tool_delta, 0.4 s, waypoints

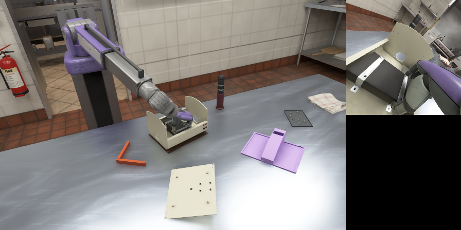R 6 656 904, 2 100 0, 85 -2 53, 40, tips 14 6 122, 15 89 122, 7 33 70, -8 29 63, -16 31 57. Base. Camera 711, -3 53 84, 100 6 0

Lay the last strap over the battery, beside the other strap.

R502500500500500500485t501512500i500488501m500500501r500500500l500500500
